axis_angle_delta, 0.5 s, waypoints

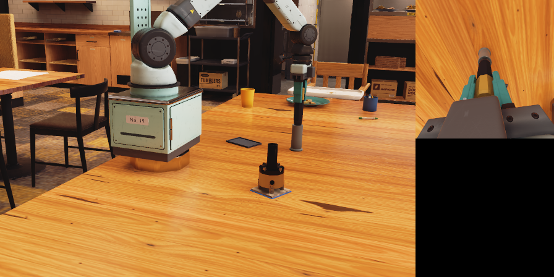R 383 340 191, 0 0 -100, -12 -99 0, 30. Camera 705 -1314 498, -36 89 -27, 93 38 1

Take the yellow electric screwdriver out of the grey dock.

position: 0.0 0.0 4.6; rotation: 0.88 0.48 -0.04 0.3; gripper: 0.0
